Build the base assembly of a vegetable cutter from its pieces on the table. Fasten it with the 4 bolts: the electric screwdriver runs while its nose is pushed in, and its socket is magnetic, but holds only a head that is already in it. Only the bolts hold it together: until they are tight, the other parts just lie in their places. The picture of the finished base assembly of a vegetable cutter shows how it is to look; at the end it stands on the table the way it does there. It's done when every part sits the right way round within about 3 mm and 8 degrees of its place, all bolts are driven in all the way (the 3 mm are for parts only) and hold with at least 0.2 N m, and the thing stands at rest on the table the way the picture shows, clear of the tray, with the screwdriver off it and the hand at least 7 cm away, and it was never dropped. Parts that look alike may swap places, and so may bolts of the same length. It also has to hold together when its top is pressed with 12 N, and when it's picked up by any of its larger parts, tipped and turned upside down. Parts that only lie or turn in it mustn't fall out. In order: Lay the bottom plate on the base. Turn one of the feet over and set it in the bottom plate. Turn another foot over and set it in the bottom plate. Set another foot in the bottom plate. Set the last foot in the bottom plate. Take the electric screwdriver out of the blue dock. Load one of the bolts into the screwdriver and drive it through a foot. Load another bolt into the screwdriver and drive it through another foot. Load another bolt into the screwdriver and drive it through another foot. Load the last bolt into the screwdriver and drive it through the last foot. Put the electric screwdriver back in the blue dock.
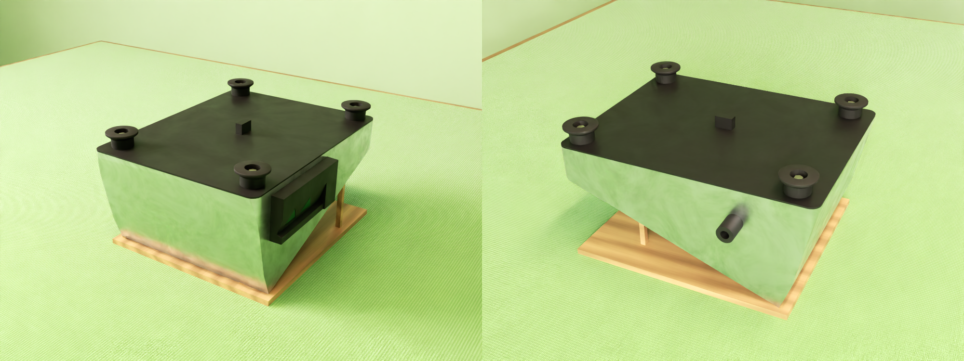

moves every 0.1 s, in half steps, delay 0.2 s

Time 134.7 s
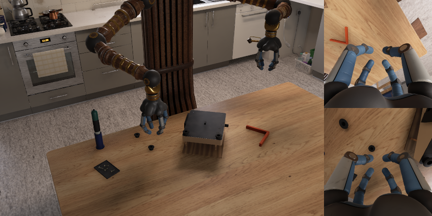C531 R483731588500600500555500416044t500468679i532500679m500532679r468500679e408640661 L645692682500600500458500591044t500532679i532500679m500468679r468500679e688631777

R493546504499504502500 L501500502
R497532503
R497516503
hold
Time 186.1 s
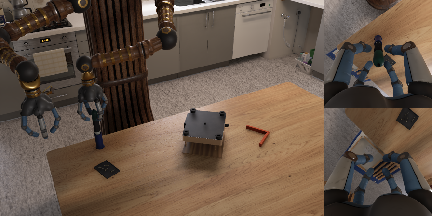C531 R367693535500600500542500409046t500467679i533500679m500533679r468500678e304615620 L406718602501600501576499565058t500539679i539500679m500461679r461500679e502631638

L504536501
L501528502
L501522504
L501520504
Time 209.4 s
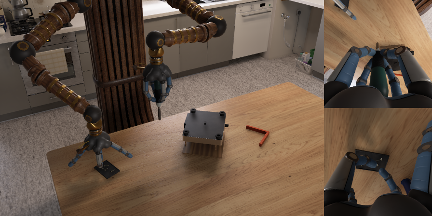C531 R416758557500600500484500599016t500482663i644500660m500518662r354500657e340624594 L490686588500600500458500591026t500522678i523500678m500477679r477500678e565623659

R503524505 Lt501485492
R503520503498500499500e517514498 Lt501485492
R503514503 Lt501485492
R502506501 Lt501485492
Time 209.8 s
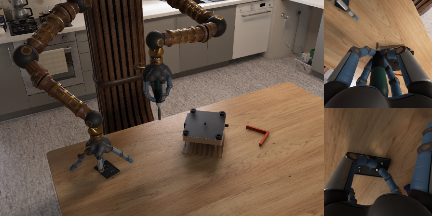C531 R416765557500600500485500599016t500482663i644500660m500518662r354500657e342629595 L489685588500600500458500591026t500522678i523500678m500477679r477500678e565623659

Lt501485492
Rm500501501 Lt501485492
Rt500499501 Lt501485492
Lt501485492
Rm500502501 Lt501485492
R498498501m500502502 Lt501485492
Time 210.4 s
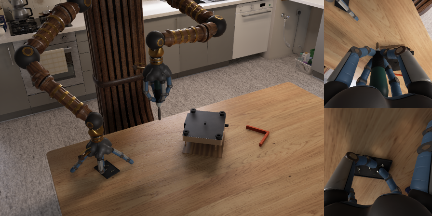C531 R416767557501600500485501599015t500482662i644500660m500517662r354500657e344630595 L489686588500600500458500591026t500522678i523500678m500477679r477500678e565623659

Rt500503501i502500498m500498501 Lt501485492
R497498503t500504501m500496501 Lt501485492
Rt500505500 Lt501485492
R499500502t500505500m500495500 Lt501485492
Rt500505500m500495500 Lt501485492
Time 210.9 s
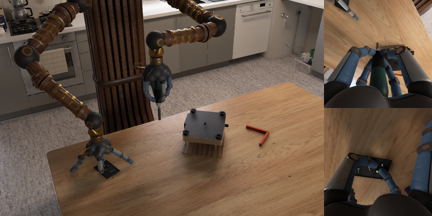C531 R416766557501600499485501599010t500486663i643500660m500515663r354500657e343630595 L490686588500600500458500591026t500522678i523500678m500477679r477500678e565623659

Rt500504500 Lt501485492
Rt500504501m500496501 Lt501485492m498527484
Rt500501501m500496501 Lt501485492
Rt500501499i502500498m500498498r502500502 Lt501485492
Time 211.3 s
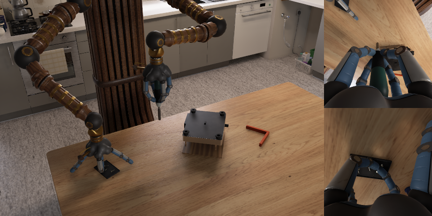C531 R416766557501600499485501599000t500491662i643500660m500510662r354500657e343630595 L489686588500600500458500591026t500522678i523500678m500477679r477500678e565623659

Rt500502497i498500501m500496496r507500506 Lt501485492m499527484
Ri495500504m500497496r507500506 Lt501485492
Rt500504498i495500504m501496498r508500506 Lt501485492
Ri497500502r508500506 Lt501485492
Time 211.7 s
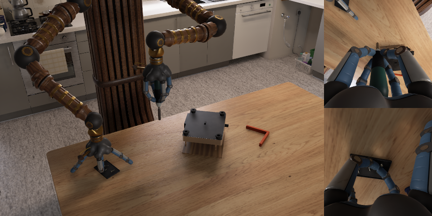C531 R416766557501600499485501599000t500491663i641500662m499509662r356500659e343630595 L489686588500600500458500591026t500522678i523499678m499477679r477500678e565623659

Rr508500506 Lt501485492
R501498504i499500501r508500505 Lt501485492
R501490504r508500505 Lt501485492
R499482502 Lt501485492
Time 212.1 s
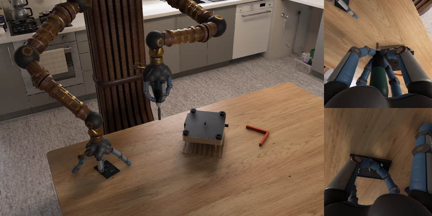C531 R416766557500600499485501599000t500492663i634500668m500509662r365500666e343630595 L489685588500600500458500591026t500522678i523499678m499477679r477500678e565623659

R499476502r506500504 Lt501485492
R501474502t500502498 Lt501485492
R499478502i501500499r502500501 Lt501485492r526498485
R499482504m499496497 Lt501485492
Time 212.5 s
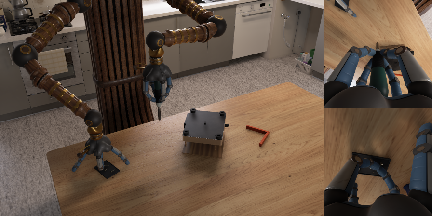C531 R416763557501600499485501599000t500493663i634500668m500509663r373500672e342628595 L489686587500600500458500591026t500522678i523499678m499477679r477500678e565623659

Lt501485492
Lt501485492r526498484
Lt501486492
Rr499500500 Lt501486492
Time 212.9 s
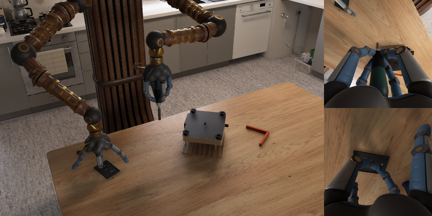C531 R416760557501600499485501599000t500493663i631500670m500509663r375500672e340626594 L489686588500600500458500591026t500522678i523499678m499477679r477500678e565623659

Lt501485492
Lt501485492m500527484
Lt501486492
Rr500500499 Lt501486492
Lt501486492
Lt501485492
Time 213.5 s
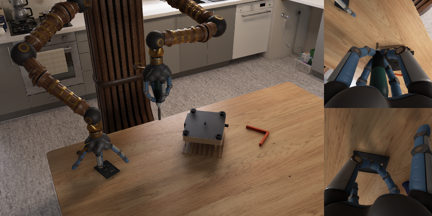C531 R416760557501600499485501599000t500493663i631500670m500509663r374500672e341626594 L489686588500600500458500591026t500522678i523499678m500477679r477499678e565623659

Lt501486492
Lt501486492
Lt501486492
Lt501486492m499527484
Lt501486492
Lt501486492
Lt501486492
Lt501486492
Lt501486492
Lt501486492
Lt501486492
Lt501486492
Lt501486492
Lt501486492
Lt501486492
Lt501486492
Lt501486492
Lt501486492
Lt501486492
Lt501486492i475497485
Lt501486492
Lt501486492
Lt501486492
Lt501486492
Lt501486492
Lt501486492
Lt501486492
Lt501486492
R501494502500502500500t500505496i505500496m499492494r498500499 L496494501t501480488i468496479m499534477r533499478
R504486501502506499500t500510492m499484487r499500500 L483492493498504499500t501479487i466496477m499536475r535499476
R504482501503510495500t500515487i503500498m499477479r502500502 L467490485494508498500t501478487m499537475e474488474
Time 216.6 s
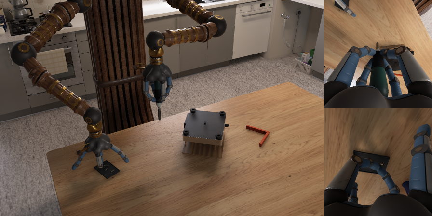C531 R416760557501600499485501599000t500493663i631500670m500509663r374500671e341626594 L489686588500600500458500591026t500522678i523500678m500477679r477499678e565623659

R506484502506516491500t500515486i501500499m499476478r507500504 L452490477493510496500t501479487r535499475
R508488502511522491500i499500500r508500504 L443488474491512495500t501479487
R512486503514528487500i498500501r506500503e494514509 L439486473490512497500t501479487e452484464
R512484503514530487500i495500503r506500503 L443488472490512497500t501479487
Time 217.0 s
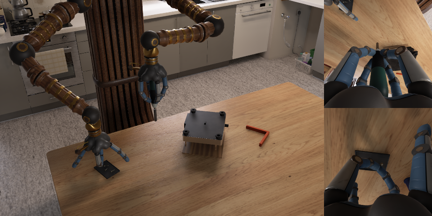C531 R417757557504600502493498600000t500493662i632500669m500508663r375500672e338626595 L483684583502600497463503593026t500522678i523500678m500477679r478499678e560621654

R514484502512530487500i493500504 L453492473491512495500t501479487m498537475
R514486502512530485500 L463498476493510496500t501479487
R514484502514530485500i495500503 L469500475492508498500t501479487
R514484502514530485500i495500502 L475502477494506498500t501479487e471492484
